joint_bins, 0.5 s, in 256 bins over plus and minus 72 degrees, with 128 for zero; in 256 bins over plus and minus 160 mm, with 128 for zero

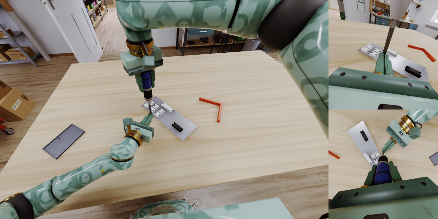R joints 120 7 -99 80 142 -105 78, 512 14 248, 1 0 -100, -43 90 0, 33. L joints 33 31 -66 117 -21 -52 -97, 504 18 74, 86 -46 -20, -47 -88 0, 2. Torso joints 251. Base. Camera 179 -9 520, 62 -8 -78, -12 -99 0

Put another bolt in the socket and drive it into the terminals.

128 128 128 128 128 128 128 53 128 128 128 128 128 128 128 30 128 128 128 128
